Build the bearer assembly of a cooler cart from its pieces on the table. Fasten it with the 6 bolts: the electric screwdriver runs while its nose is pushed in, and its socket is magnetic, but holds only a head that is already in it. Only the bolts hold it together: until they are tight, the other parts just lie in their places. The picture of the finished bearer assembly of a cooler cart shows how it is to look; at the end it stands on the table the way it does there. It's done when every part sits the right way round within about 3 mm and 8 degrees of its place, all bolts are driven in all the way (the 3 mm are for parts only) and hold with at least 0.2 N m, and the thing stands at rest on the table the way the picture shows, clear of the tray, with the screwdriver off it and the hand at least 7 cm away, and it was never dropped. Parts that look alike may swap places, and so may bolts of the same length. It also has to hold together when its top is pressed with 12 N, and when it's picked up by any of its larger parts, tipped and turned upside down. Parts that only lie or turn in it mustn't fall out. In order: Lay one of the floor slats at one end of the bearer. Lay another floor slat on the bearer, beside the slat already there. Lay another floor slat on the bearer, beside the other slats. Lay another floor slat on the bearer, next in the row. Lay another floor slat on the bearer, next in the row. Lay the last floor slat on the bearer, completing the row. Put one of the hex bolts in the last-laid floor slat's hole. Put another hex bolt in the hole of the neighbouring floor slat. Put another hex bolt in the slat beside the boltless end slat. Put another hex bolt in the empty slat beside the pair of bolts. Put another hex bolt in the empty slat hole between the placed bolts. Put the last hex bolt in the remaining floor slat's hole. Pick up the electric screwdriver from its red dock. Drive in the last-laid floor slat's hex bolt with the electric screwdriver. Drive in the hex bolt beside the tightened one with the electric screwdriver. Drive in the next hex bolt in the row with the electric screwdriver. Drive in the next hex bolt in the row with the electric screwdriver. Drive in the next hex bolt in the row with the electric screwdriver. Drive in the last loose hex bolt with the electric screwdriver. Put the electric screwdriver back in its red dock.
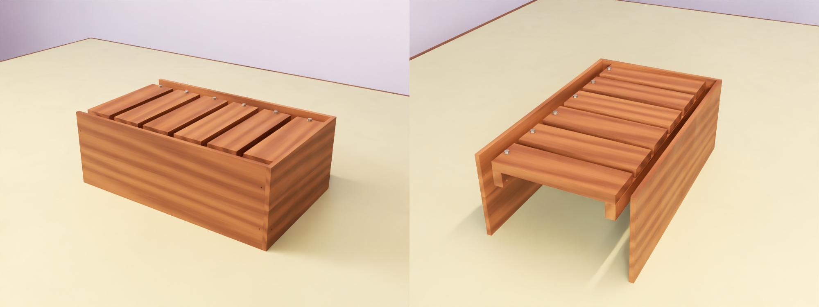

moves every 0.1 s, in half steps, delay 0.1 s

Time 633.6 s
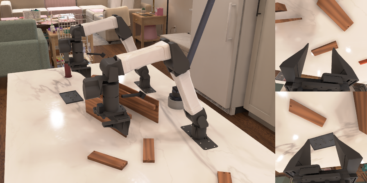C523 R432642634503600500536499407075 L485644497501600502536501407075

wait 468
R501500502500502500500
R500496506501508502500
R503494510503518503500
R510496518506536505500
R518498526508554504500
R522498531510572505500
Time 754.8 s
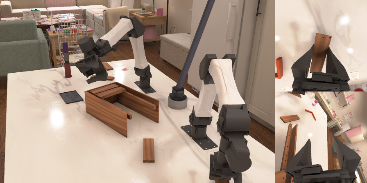C523 R461606548518524405458414470070 L564658451500599511593504464042

L380498478468554531500
L376494484466556533500
L371488490464558534500
L369482496465558536500
L370476507465558536500
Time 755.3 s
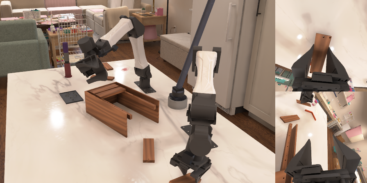C523 R461606548518524405458414470070 L535658446474596490566510425042

L371472517467558535500
L374468526467558535500
L377464534467558535500
L379458543467558535500
L386454552469556535500
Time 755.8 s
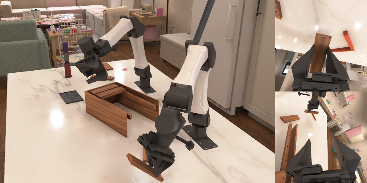C523 R461606548518524405458414470070 L505653450444582487522499402042

L398454555473552534500
L408452562473550534500
L409448570471552536500
L411444584470554539500
L415442591470554539500
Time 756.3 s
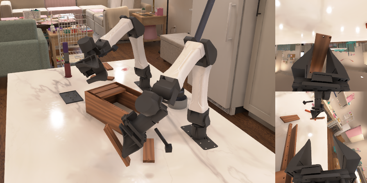C523 R461606548518524405458414470070 L482644465422562500482478404042

L426440598472554538500
L435436602472554538500
L443436608473554540500
L453434613473552542500
L465434616475552541500
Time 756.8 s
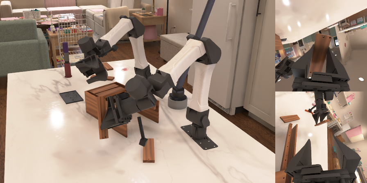C523 R461606548518524405458414470070 L465632488412540526455450426042

L476434618476552543500
L487436619476550545500
L496438623476550545500
L503440618478548543500
L508444613481542539500
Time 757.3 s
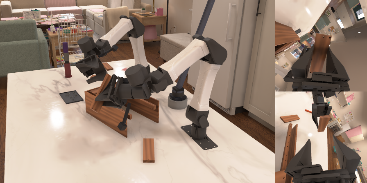C523 R461606548518524405458414470070 L460619516419520555452423458042

L506460594487532531500
L497480572490522522500
L492488549
L488488529
L490492514499502504500
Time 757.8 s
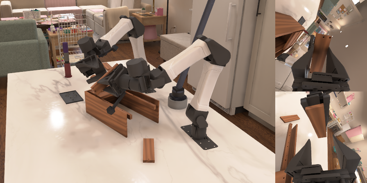C523 R461606548518524405458414470070 L460613534429512569459413474042

L491492505
hold
hold
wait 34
R500510492
R506502479499500498500
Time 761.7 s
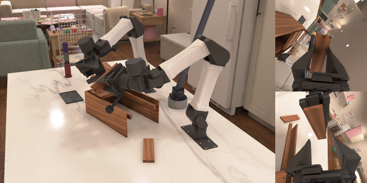C523 R461606547519524405458415470070 L460613535429513570459413474042

R508500470498502501500
R515498460498502501494
R519498459
R517496461
R513496469
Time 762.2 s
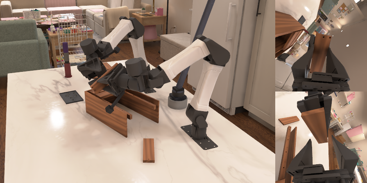C523 R465607541518525405457415470064 L460613535429513570459413474042

R507498477498502501472
R503500482
L494490502
hold
R500498487498500501492
hold
hold
R498498488
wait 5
L495490504501500504520
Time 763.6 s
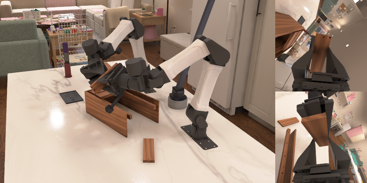C523 R466607539518525405457415470042 L459613534429512569460412474042

L496492501499500504500
hold
L498496501
L498496501
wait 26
L499496498
R497498490 L506496494
R497496490 L513498488
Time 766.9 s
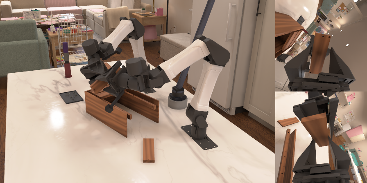C523 R466607539518524405457415470042 L459612534429511569461412474062

L521498475
R498496492499502503500 L529502466499500498500
R502494493500502508500 L536504460503500495500
R508496493505502515500 L535508456509494487504
R517502493513504529500 L523510451516484476500
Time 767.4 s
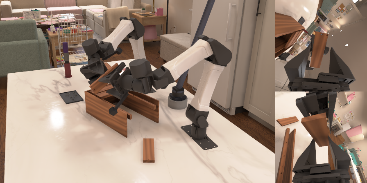C523 R467608538516527405460414468042 L465612525427512567459413471066

R522508495522506545500 L512518457524476463500
R527514506531502560500 L505528467533468450500
R529516520538496568500 L502538474539462442500
R526518538543490571500 L508544472540456440500
R524520551546484567500 L513548475542454439505
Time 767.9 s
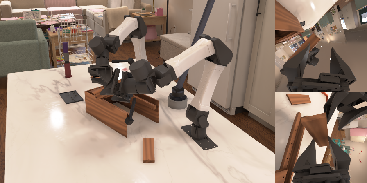C523 R472620542497560420500420440042 L467621517419528552442448437066

R519522561546480561500 L521554479542450439500
R517520568544476555500 L527556479542446439497
R512518580546472555500 L534554481540444440500
R508512587551466556500 L536552482539440442500
R504504587549464552500 L540548486535438445500
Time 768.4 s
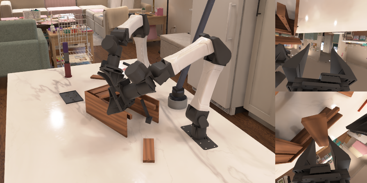C523 R476632560478584450545464418042 L475635512421554529466501406068

R500498582545466545500 L544544486532434446500
R500502567535474533500 L546538486528430449500
R500510546524482522500 L550534485525428451500
R501516523510490514500 L552530486521426454500
R500516506 L552526486518424457500
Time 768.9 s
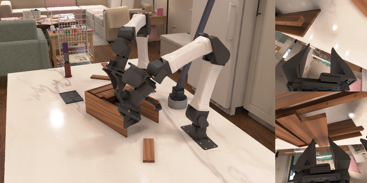C523 R476636574465589470565500424042 L487645509441580503531526409068

R499508498497498505500 L554524483512422459500
R497500499 L554522479505420461500
L556520477497420463500
R500492500497498503500 L557520474492420467500
L561526475486424469500
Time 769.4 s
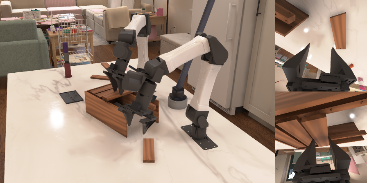C523 R476639574465588470565500424042 L501651504476594477587510452068

L559530475484432474500
R497490499 L545538478482446483500
L534544481486462488500
R499490498 L522544489491480490500
L511538495496492495500
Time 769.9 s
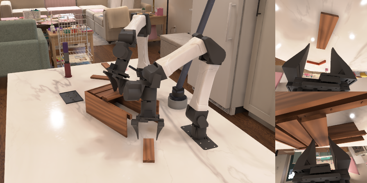C523 R476639574465589470565500424042 L510658499501592462599495490068

L506528498
L504518499
L501512497497498499500
hold
hold
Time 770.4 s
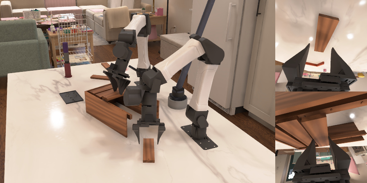C523 R476639574465589470565500424042 L511661499501592461600495492068

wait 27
R497492499
R497496499496500501500
R497500499496500499500
R497502499
R498504501
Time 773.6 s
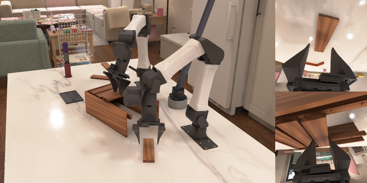C523 R475640574465589470565500424042 L511661499501592461600495492068

R499506504498500501500
R499506509500500500500
R493508517504500501500
R491508524507500502500
R491508526
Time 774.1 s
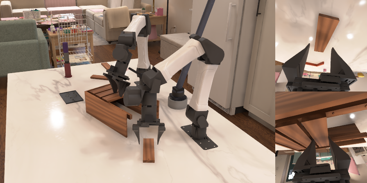C523 R475642575464589470565501424042 L511661499501592461600495492068

R495510525508500500500
R505518522510500497500
R510522520511498495500
R510522520
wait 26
R508522520511498496514
R506514513508498498503
R501500502500500500500
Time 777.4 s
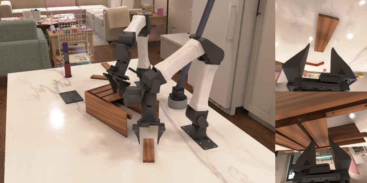C523 R476642574465588469566500425048 L511661499502592461599495492068

R498498501500502500500
R498496501
hold
R499496498497500499500
hold
R499496498
hold
hold
hold
hold
hold
hold
hold
hold
hold
R499496498498500501500
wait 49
L502512499502498499500
L502520499502500499496
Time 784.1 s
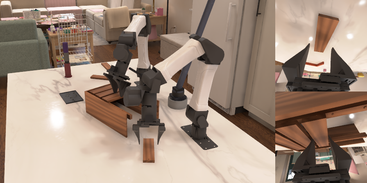C523 R476642574465588469566500425045 L511662499502592461600495492068

L503530501504500499500
L503534501504500499494
L503532501
L504524501
L504516501
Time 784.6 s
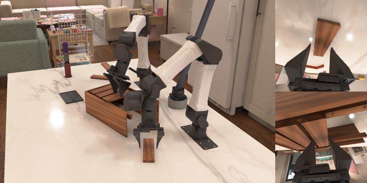C523 R476642574465588469566500425045 L511667499502593462600495492062

hold
hold
L503508501502500499474
hold
hold
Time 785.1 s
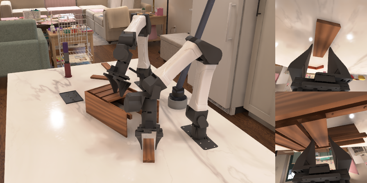C523 R476642574465588469566500425045 L511668499502593462600495492043

hold
hold
L503508501502500499491
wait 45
R497494499 L498498501
R497488499 L494484500501500504500
R498484501 L491468499499502504500
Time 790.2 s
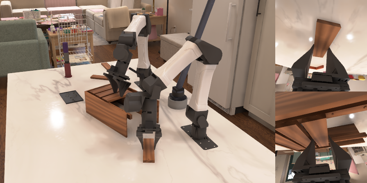C523 R475642574465588469566500425045 L511667499502593462600495492042

R497478499 L487450500
R496472499498500501500 L483434499
R495464497500500500500 L485426500
R490464503 L485416505499504504500
R481468506502502499503 L484404509499506504500
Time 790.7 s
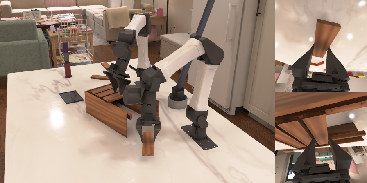C523 R475637574465588470566500424045 L510656499501593462599495491042

R462476520502506499500 L473402521499510504500
R440474535501512497504 L461414535499516503500
R422484553501516497500 L448430554499526503500
R411494563499518498503 L437446568499532503500
R410500574500520500500 L435454581497536505500
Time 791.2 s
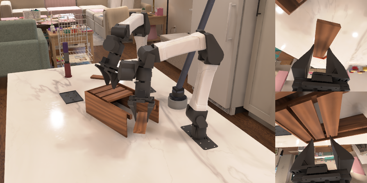C523 R462633582463589475558501418055 L501637507493592462597498476042

R413502583499520498504 L435456589498536507500
R420502587499520498500 L447458592498534507500
R421502591499520498503 L458462588498530507500
R427504596499520498500 L468464592498530507500
R431504603499520498503 L471464601500532506500
